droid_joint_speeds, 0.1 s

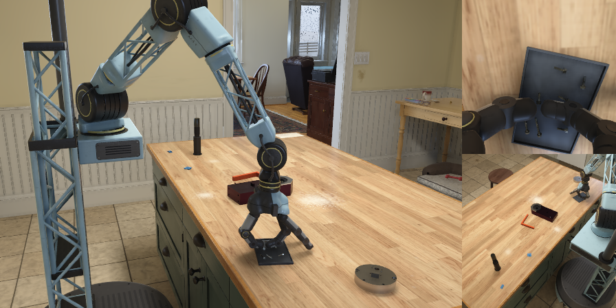R joints 63 50 16 105 -29 32 -20, 454 -496 774, -6 0 -100, 99 -11 -6, 4, tips 0 -15 158, 30 125 157, 0 12 160, -30 125 157. Torso joints 506. Camera -14 -1526 1362, 32 91 -26, 94 -33 0

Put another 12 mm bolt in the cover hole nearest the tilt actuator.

[-0.01, 0.03, -0.02, -0.01, -0.01, -0.02, 0.01, 0.97, 0.000, 0.000, 0.000, 0.000, 0.000, 0.000, 0.000, 0.000, 0.000, 0.000, 0.000, 0.000, 0.000]
